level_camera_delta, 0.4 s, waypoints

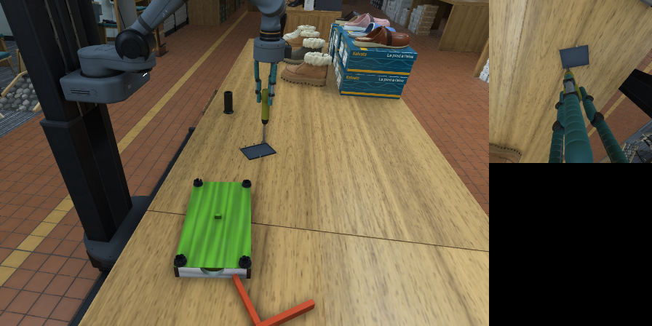R 84 414 999, 0 100 0, -51 0 -86, 34. Base. Camera 610, 1 57 82, 100 -2 0

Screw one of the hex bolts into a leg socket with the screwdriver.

R499499502500502500490 B500500500
